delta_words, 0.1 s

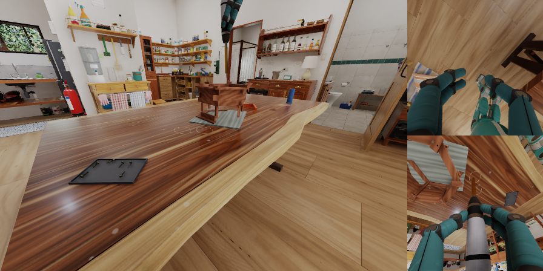R 79 -143 575, -36 93 0, -11 -4 -99, 20, tips 0 -20 145, 12 16 146, -12 18 146. L -597 -55 -229, 0 100 0, 21 0 98, 33, tips 0 26 146, 12 -24 147, -12 -24 146. Base. Head -44 25. Camera 236, 0 42 91, 100 0 0

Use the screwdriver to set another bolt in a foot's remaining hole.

R right 37 up 6 away 28 cw 14 tipleft 2 close 15t500525488i500483493m500477489 L up 1 tipaway 0 close 1t500500500i500500500m500500500
